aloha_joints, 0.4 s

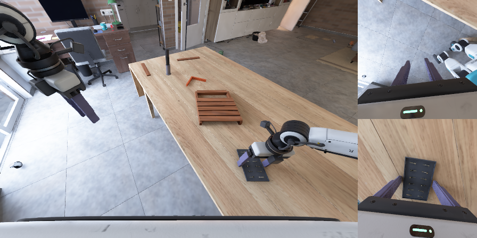R joints 81 74 -112 118 -108 64 50, 343 -342 13, 0 0 -100, -1 -100 0, 108. L joints 116 63 -106 108 -77 93 15, 426 316 257, 0 0 -100, -49 -87 0, 50. Torso joints 366. Base. Head 0 50. Camera 147 0 570, 64 0 -77, 0 -100 0
[2.016, 1.096, -1.844, 1.882, -1.347, 1.627, 0.259, 0.39, 1.409, 1.286, -1.951, 2.061, -1.889, 1.123, 0.864, 0.84, 0.366, 0.000, 0.000, 0.000, -0.001, 0.873]

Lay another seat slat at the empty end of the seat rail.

[2.016, 1.096, -1.844, 1.882, -1.347, 1.627, 0.258, 0.39, 1.455, 1.335, -1.913, 2.122, -1.848, 1.198, 0.852, 0.84, 0.366, 0.000, 0.000, 0.000, -0.001, 0.874]
